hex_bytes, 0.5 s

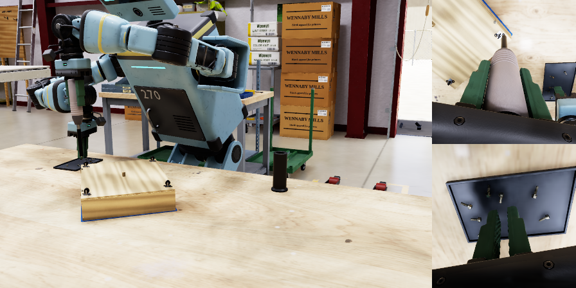R -472 373 1480, -9 100 2, -27 0 -96, 11. L -405 158 1251, 3 100 -4, -78 5 62, 34. Base. Camera 1168, 0 22 97, 100 1 0

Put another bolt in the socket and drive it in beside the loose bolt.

8067FF806800800800E777DA7FC8AF800800800FE9800800800
